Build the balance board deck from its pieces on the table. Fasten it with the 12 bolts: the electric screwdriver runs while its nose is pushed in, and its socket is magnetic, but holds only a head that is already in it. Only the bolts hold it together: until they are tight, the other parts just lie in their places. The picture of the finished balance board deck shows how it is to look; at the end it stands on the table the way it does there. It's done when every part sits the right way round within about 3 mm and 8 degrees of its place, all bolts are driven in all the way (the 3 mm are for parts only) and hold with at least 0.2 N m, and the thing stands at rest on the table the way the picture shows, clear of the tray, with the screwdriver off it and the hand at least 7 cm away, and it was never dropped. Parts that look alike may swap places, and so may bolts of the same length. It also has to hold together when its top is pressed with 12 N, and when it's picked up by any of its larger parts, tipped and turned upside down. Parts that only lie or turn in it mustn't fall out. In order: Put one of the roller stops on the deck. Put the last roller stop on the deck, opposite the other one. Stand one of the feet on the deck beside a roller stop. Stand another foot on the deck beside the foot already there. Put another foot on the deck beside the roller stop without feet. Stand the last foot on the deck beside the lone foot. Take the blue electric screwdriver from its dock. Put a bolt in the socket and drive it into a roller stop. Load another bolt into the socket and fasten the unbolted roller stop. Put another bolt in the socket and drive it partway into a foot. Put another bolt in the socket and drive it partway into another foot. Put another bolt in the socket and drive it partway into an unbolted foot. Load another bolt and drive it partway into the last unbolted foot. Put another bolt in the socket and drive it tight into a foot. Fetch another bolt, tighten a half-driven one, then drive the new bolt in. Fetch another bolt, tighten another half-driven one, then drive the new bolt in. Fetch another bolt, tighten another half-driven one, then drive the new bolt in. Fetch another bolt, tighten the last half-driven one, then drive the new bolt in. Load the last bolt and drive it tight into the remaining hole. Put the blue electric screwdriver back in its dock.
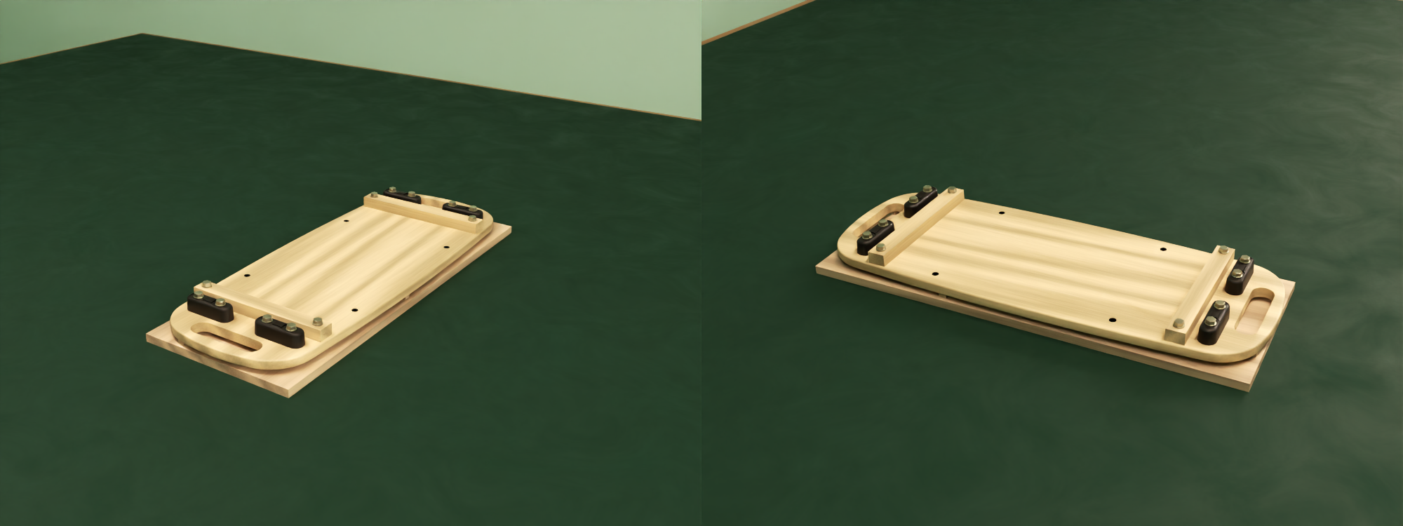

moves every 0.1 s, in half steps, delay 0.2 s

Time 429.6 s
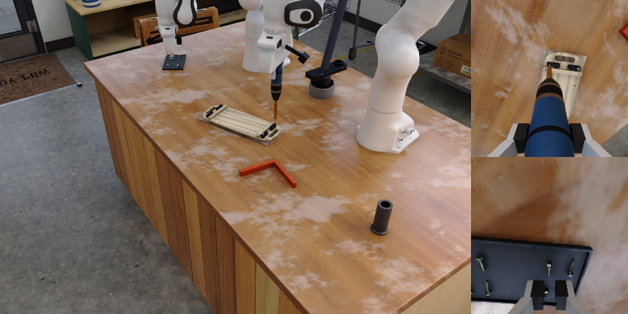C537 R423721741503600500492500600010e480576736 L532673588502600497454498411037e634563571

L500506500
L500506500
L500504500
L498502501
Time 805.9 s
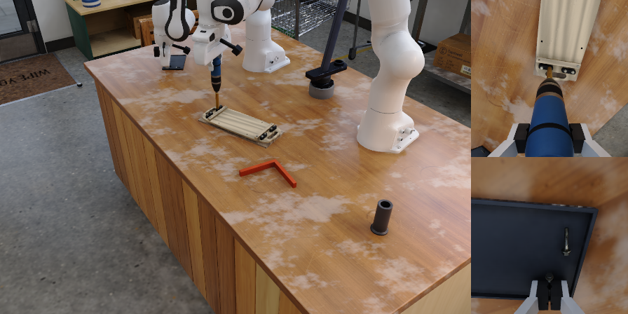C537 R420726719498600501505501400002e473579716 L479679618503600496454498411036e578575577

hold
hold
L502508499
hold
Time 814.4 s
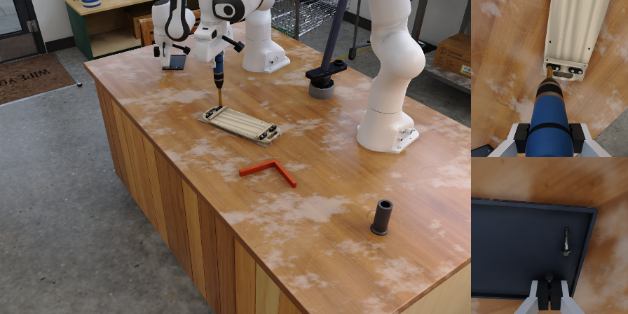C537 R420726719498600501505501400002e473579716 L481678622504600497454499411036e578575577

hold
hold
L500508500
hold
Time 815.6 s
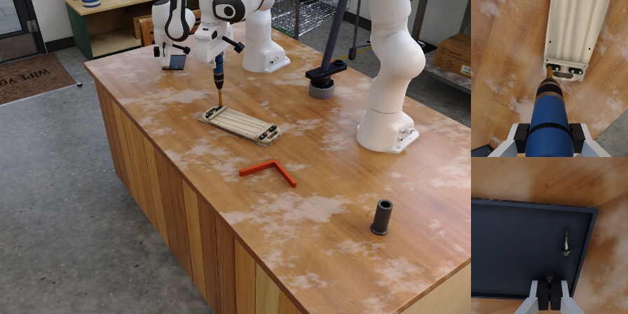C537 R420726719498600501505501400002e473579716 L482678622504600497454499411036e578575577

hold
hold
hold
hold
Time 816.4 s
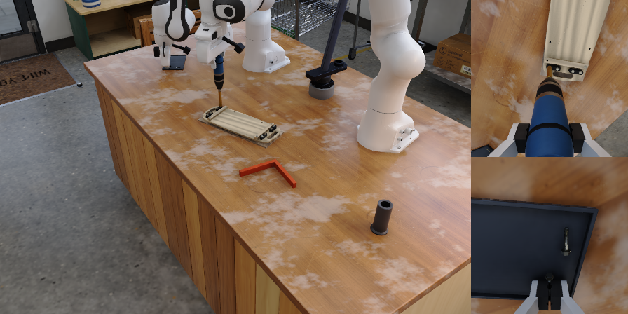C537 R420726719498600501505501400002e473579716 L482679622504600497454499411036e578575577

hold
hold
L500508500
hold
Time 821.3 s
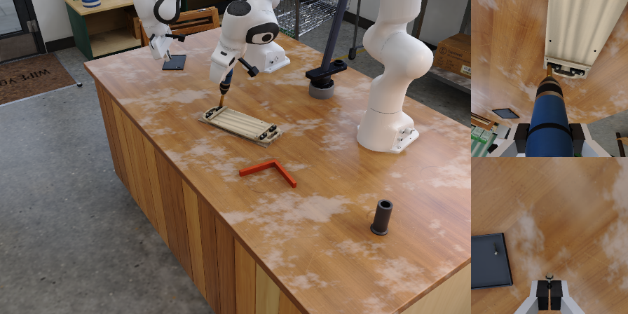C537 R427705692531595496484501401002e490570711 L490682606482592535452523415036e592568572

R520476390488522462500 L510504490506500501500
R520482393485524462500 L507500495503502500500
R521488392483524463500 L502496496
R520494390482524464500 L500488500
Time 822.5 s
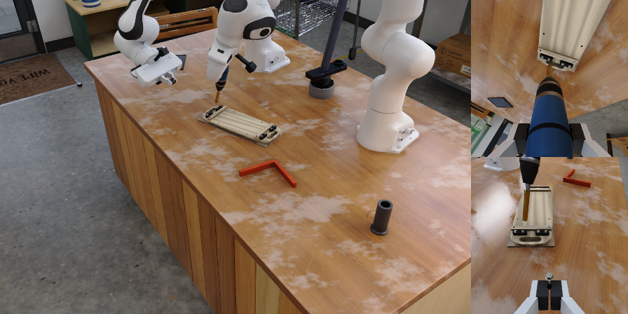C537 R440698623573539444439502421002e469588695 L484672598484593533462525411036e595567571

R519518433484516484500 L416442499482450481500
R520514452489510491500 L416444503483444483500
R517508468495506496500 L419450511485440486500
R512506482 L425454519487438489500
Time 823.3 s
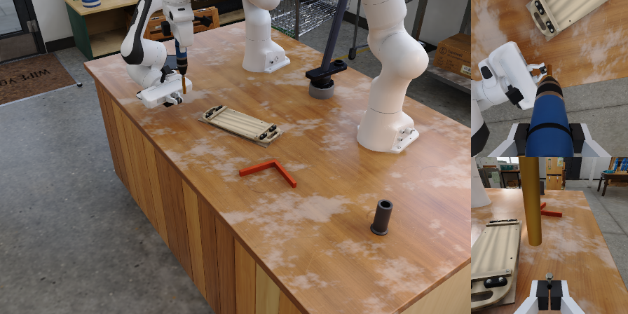C537 R447703601568515428427502431002e462600689 L452651598501600502540501408036e568582570

L492510506500494500500
L497508502
L498504501
hold
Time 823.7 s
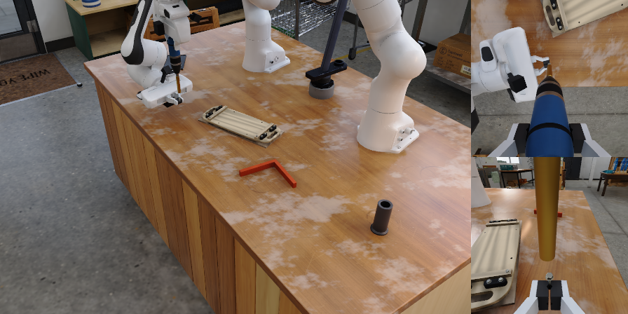C537 R447703601568515428427502431002e462600689 L447652600503600500554498416036e563587572

hold
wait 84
L500500500
L502504499
L500510497
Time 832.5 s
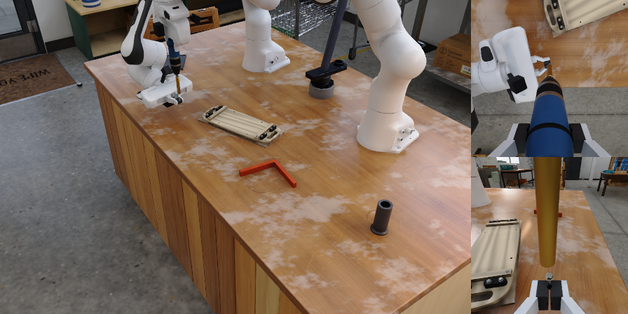C537 R447703601568515428427502431002e462600689 L447653600503600500554499416036e563587572

L499514496
L499516496
R500498500 L500512497
L500506500
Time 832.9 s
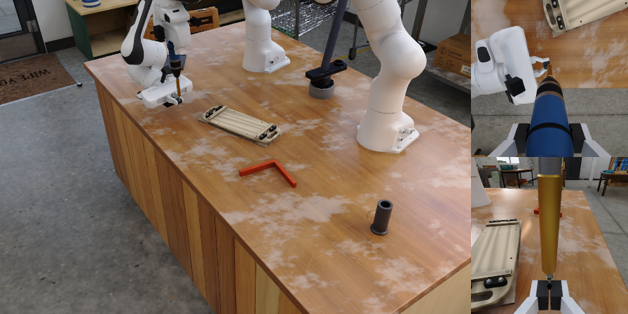C537 R447703601568515428427502431002e462600689 L447656600503600501554499416036e562587572

L500504500500504500500
L501506502500518500500
L500506503500538500500
L500504503500556500500
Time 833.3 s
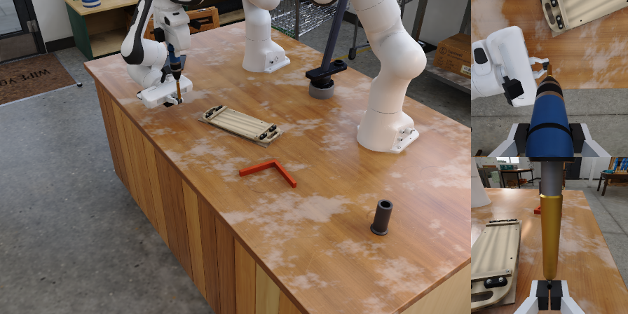C537 R447703601568515428427502431002e462600689 L447657599503600500552499414036e562588572

L500504503500566500500
L500504503500570500500
L500504503500570500500
L500504503500570500500
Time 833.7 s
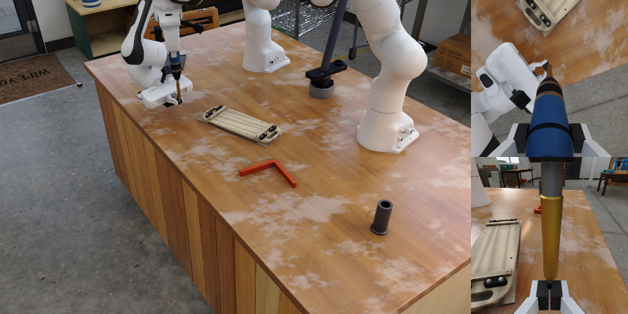C537 R447704601568515428427502431002e462600689 L446657600503600499510498401036e561588571

L500504503500570500500
L500504503500562500500
L501504502502548499500
L501504502500530500500
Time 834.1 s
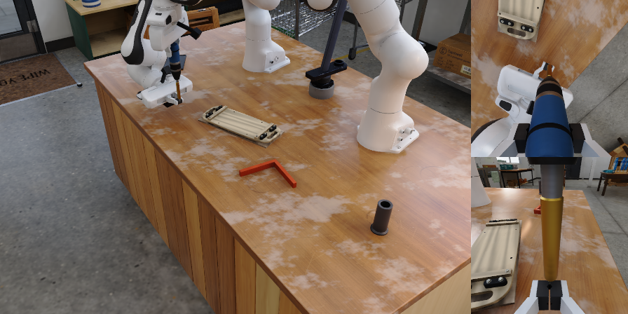C537 R447703601568515428427502431001e462600689 L446657601502600497458498409036e561589570

hold
hold
hold
hold
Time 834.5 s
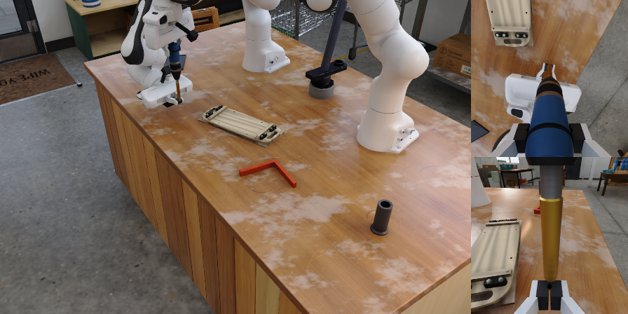C537 R447703600568515428427502431002e462600689 L446657601502600497442498418036e560590569

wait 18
L500500500
L501498502
L501496502
L501494502
L500496500
L500500500
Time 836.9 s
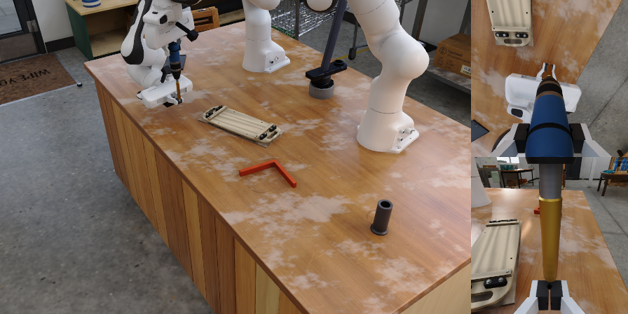C537 R447703600568515428427502431002e462600689 L446657601502600497442498418036e560589569

L498504501502494499500
L498506501502486499500
L500504500500466500500
L500502497500448500500
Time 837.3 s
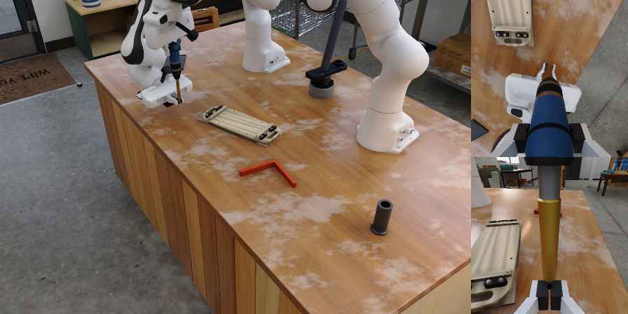C537 R447703601568515428427502431002e462600689 L446657601502600497444499417036e560590569

L500502497500438500500
L500500497500434500500
L500498497500434500500
L500500497500434500500
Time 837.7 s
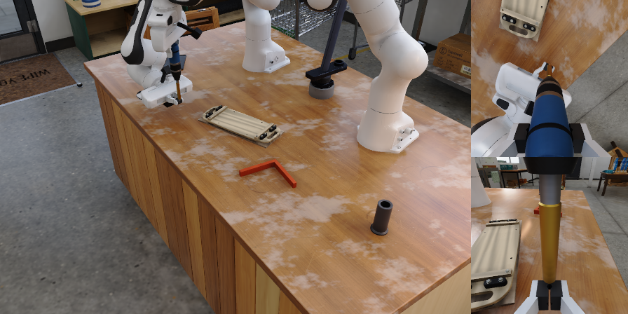C537 R447703601568515428427502431001e462600689 L446658601503600498476499403036e561589570

L502500499500434500500
L502500499500436500500
L502498499500448500500
L502500499500464500500
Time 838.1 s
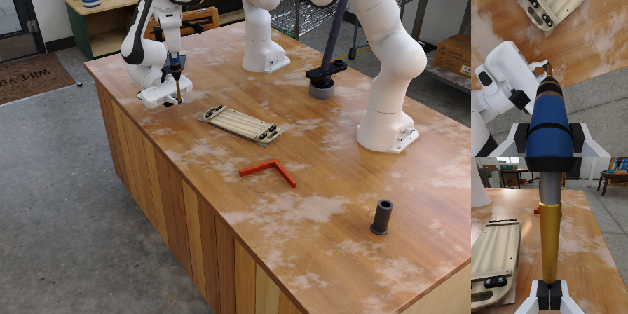C537 R447703601568515428427502431001e462600689 L446658600503600499527499404036e562588572

L502500499500480500500
hold
hold
hold
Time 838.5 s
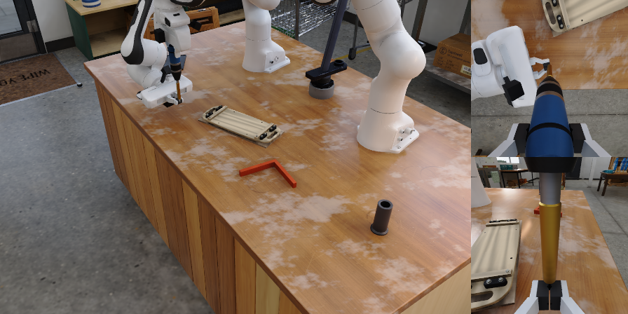C537 R447703600568515428427502431001e462600689 L447658600503600500554499416036e562587573

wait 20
L500498500
hold
hold
hold
hold
hold
hold
hold
hold
R500502500500500500514
R500502500500500500513
R500500500
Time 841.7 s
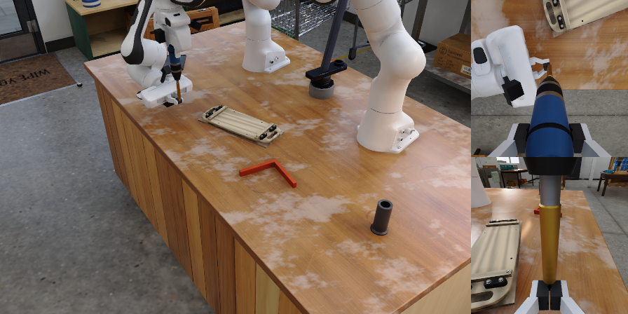C537 R447703600568515428427502431001e462600689 L447658600503600500554499416036e562587573

hold
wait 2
R500500503
R495500506 L500494500
R488500514500500500496 L502488499
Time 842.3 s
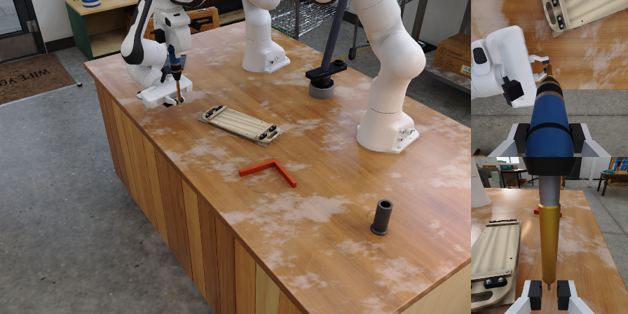C537 R447703600568515428427502431014e462600689 L447658600503600500554499416036e562587573

R478504528503496505500 L508482501500502500500
R471506545510492510500 L521482505
R464506563519486521500 L541486510500504500500
R461508579529480531500 L561490510500506500500
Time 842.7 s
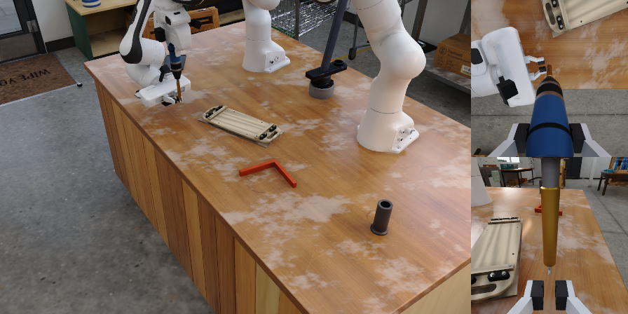C537 R444704604569516429428502431010e462600690 L447656600503600500554499416036e563587573

R462510591535474542500 L581498514500510500500
R463512597536468548500 L594508514500512500500
R466510598534460552500 L601514511497516500500
R471510594530454550500 L602516506497520500500
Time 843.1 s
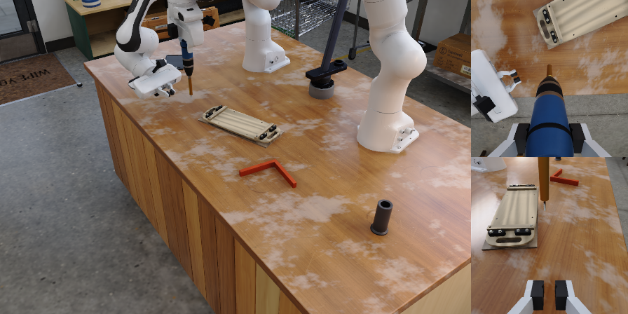C537 R436706620571543444438501422010e466593692 L460655602503600500550499413036e574578573

R476510591524448547500 L602514499499526498500
R479512588517442544500 L602512491499530498500
R480510586511438544500 L601512487499534498500
R480508586506436543500 L601516480499538498500
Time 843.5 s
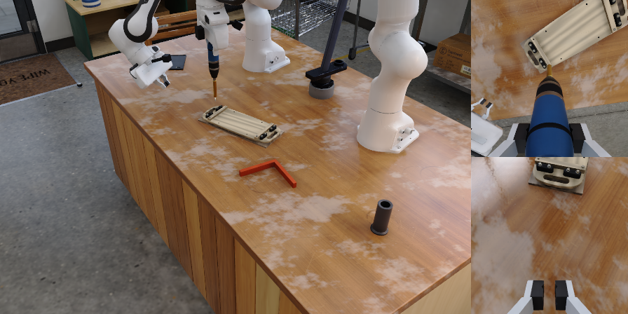C537 R430708640561576478466501406010e474585693 L482659604502600499536499407036e592568574

R482508579499434537500 L598516472499544498500
R488508573498432531500 L596514469499550498500
R495506565496430525500 L595510464499552498500
R500504559495428521500 L591510462500552500500
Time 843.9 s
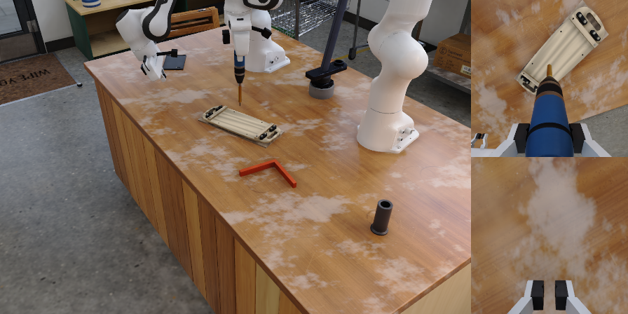C537 R426709658540592504512499401010e481579695 L503663600501600499506498400036e611563577

R503504557492428516500 L579514466500548500500
R504506554492428513500 L565520471499540498500
R504504554491428511500 L545522480497528500500
R504504551489428508500 L526522489499516498500
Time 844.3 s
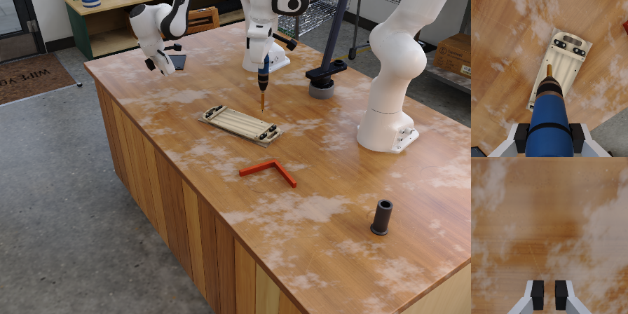C537 R425710671520597515561500421010e486574700 L523666593500600498468499405036e630563578

R503504552487428506500 L511520495
R501504550486428505500 L503518498
R503504549488430504500 L500512500500500500500
R506502547491430501500
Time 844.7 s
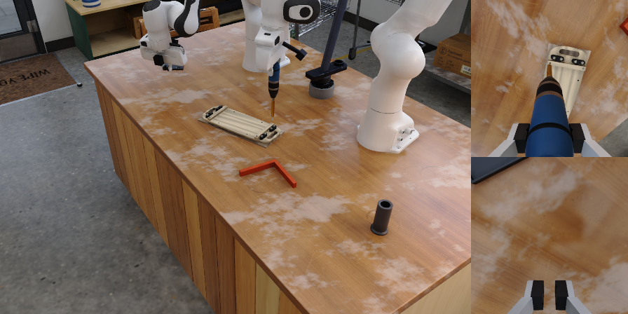C537 R426711683505599514594500465010e489571705 L530671590501600498455498411036e634564578

R510504545493428500500 L500500500
R508504543494428499500
R510504542496428498500
R509504540496428498500
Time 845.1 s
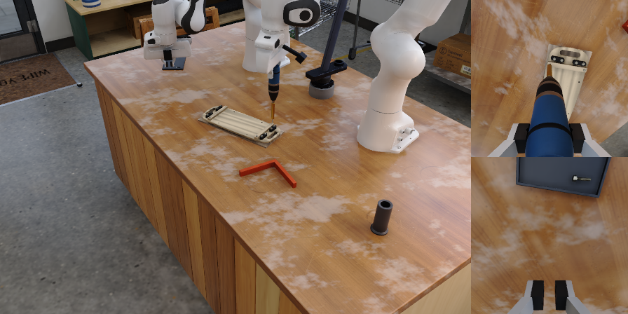C537 R427712694498600506598501519010e490570711 L530673590501600498455498411036e633563578

R512504541498428497500
R512504541498428497500
R512504541497428495500
R512504541497428495500
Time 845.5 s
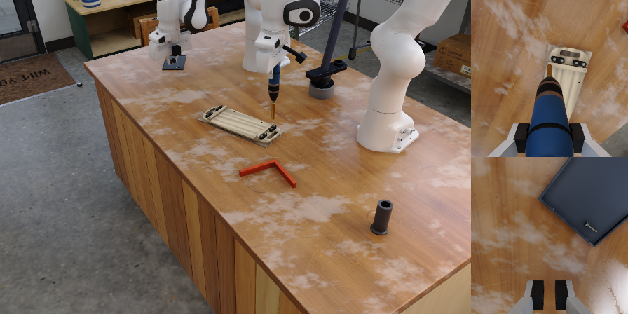C537 R429713703497600502573501568010e490569717 L530673590501600498455498411036e633563578

R511504539499430496500
R512506538499432496500
R510512532499444496500
R509520526500458497500
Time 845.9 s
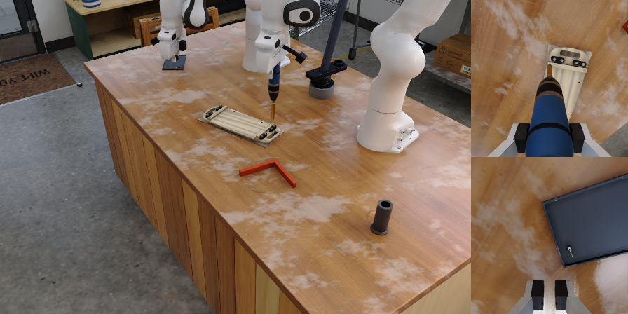C537 R431714712500600499527501596010e490569722 L530673590501600498455498411036e633563578

R506524515502474499500
R503526508500486500500
R501522502
R501516502
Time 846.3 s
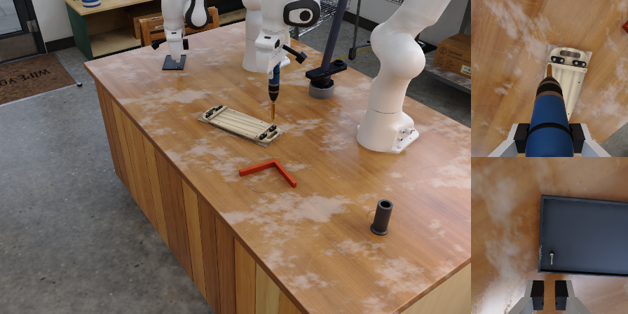C537 R433718717502600500493501600010e487571726 L530673590501600498455498411036e633563578

R500508500
hold
R500500500
hold
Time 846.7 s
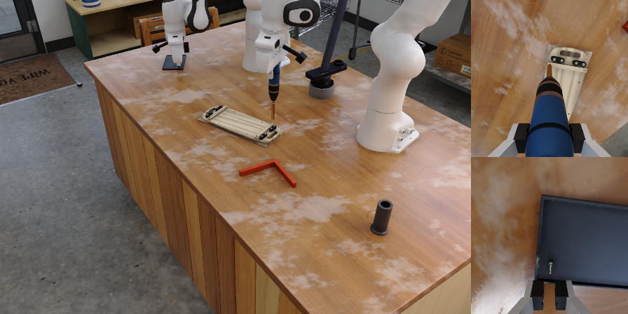C537 R433721717502600499490501600010e482573726 L530673590501600498455498411036e633563578

hold
hold
hold
hold
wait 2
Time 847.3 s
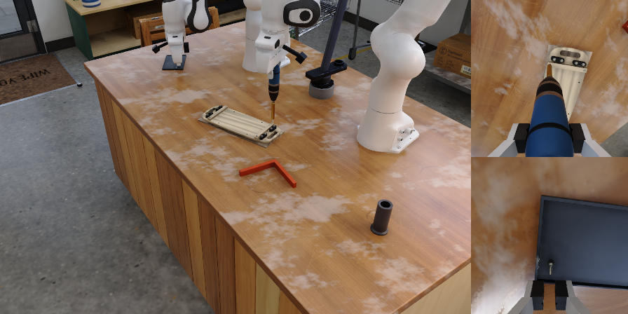C537 R433721717502600499491501600010e482573726 L530673590501600498455498411036e633563578

hold
hold
hold
hold
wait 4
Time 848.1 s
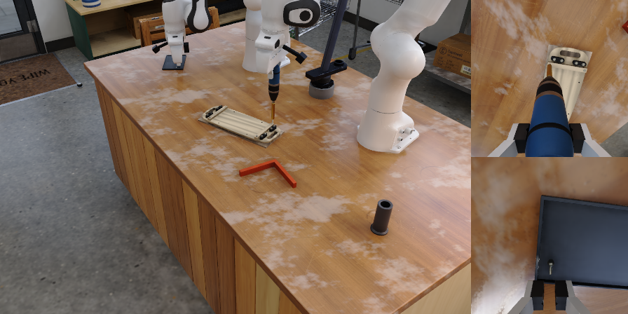C537 R433721717502600499491501600010e482573726 L530673590501600498455498411036e633563578

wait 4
L498498501
L496500501
L494502499
L496504498
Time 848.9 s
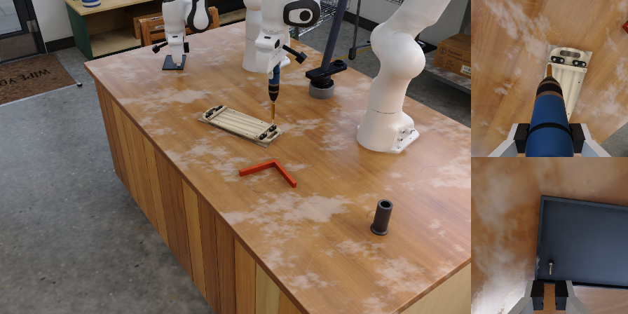C537 R433721717502600499491501600010e482573726 L530673590501600498455498411036e633563578

L498504501
L500504500
L500506500
L500508500
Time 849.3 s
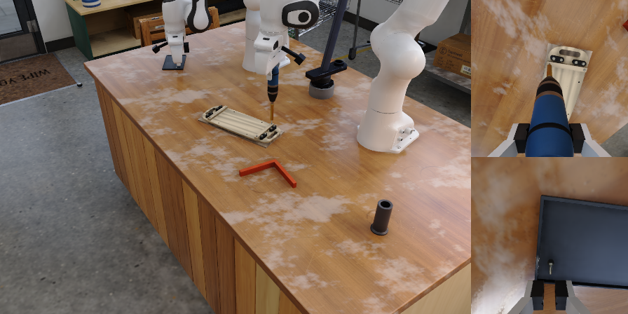C537 R433721717502600499491501600010e482573726 L529674590501600498455498411036e631563578

L500508500
L500504500
L500502500
L500502500
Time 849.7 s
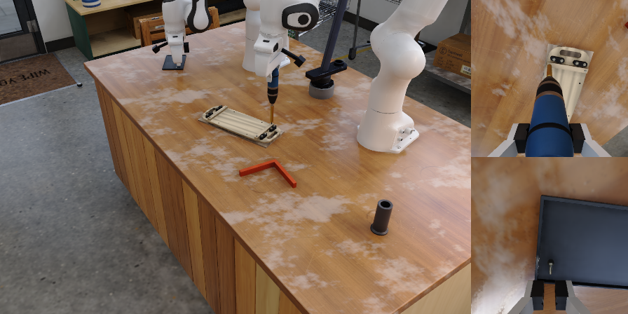C537 R433721717502600499491501600010e482573726 L529676590501600498455498411036e629563578

L500502500
hold
hold
hold
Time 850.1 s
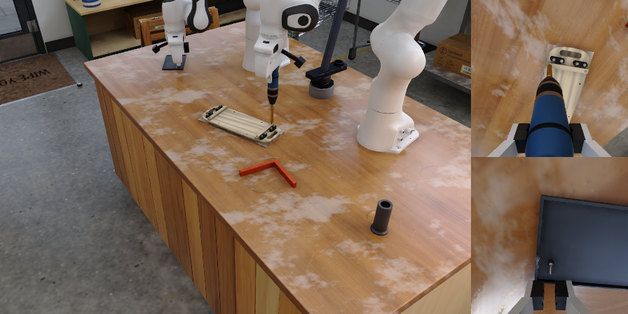C537 R433721717502600499491501600010e482573726 L529677590501600497455498411036e629563578

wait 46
R500502500499500498505
R497504500494500499500
R493508500490500500500
R488510501487498502497
R487510499487498502500
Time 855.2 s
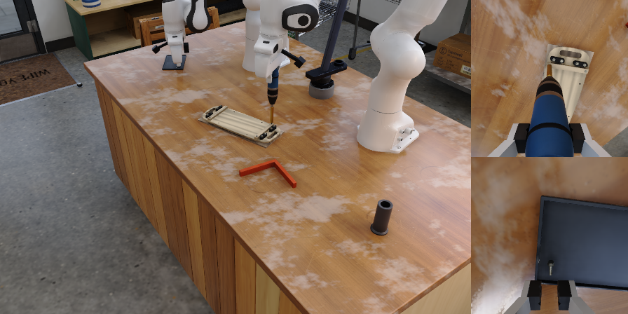C537 R433722717503600498491502600015e482573727 L529677590501600497455498411036e629563578

R493510500491500501500
R497510500
R500508500
R501506502
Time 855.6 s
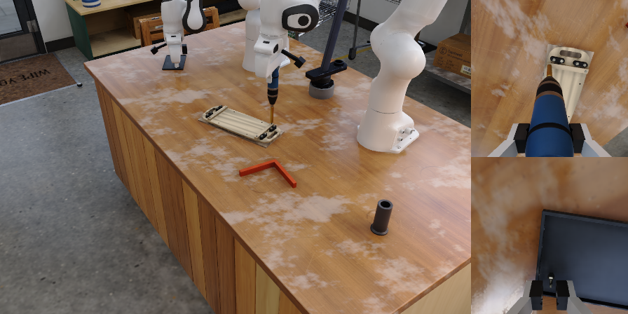C537 R431724717502599490490511599012e479576734 L529677590501600498455498411036e629563578

R501504502
R500504500
hold
hold
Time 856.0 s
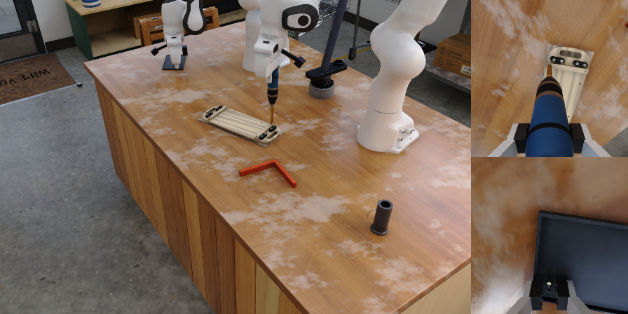C537 R431725718502599489490511599012e478577734 L529677590501600497455498411036e629563578

R500500500500500500496
hold
hold
hold
R500500500500500500497
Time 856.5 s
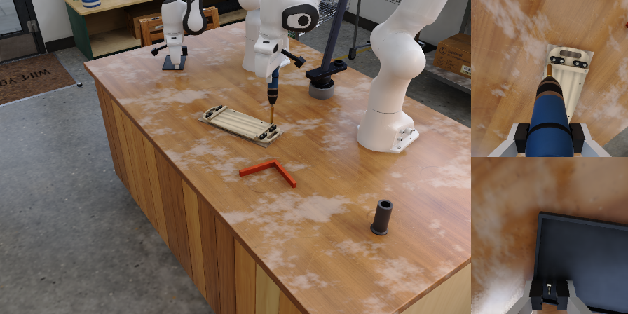C537 R431725718502599489490511599009e477577734 L529677590501600498455498411036e629563578

hold
hold
hold
R498500504
R499500508
